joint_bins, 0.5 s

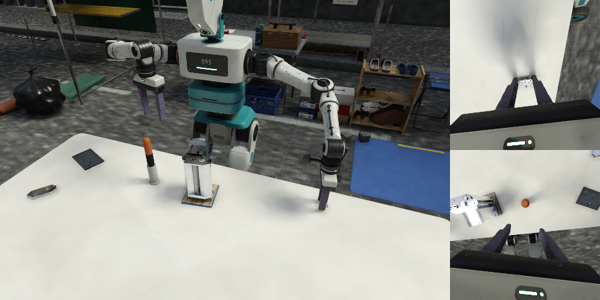R joints 107 22 -85 82 -75 103 79, 482 -87 301, 0 0 -100, -27 -96 0, 78. L joints 73 68 -89 56 93 -74 -93, 455 604 18, 0 0 -100, -99 -16 0, 39. Torso joints 333. Base. Camera 1390 574 887, -76 -30 -58, -36 93 -2

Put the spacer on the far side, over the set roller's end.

128 128 128 128 128 128 128 155 146 139 136 151 118 103 141 58 128 128 128 128
